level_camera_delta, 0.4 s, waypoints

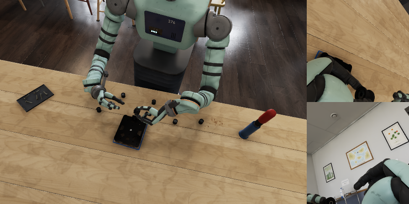R -91 600 368, 93 7 -36, -27 -55 -79, 20, tips 13 17 105, 13 63 106, 5 37 62. L -16 601 340, -93 3 35, 19 -79 58, 6, tips 13 -26 104, 13 -50 105, 5 -38 53. Base. Camera 1554, 6 84 54, 100 -7 0

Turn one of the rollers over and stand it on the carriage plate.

R460528523529522532501t500500500i500500500m500500500 L492524493470537483494t501491497i501508497m500500500 B500500500
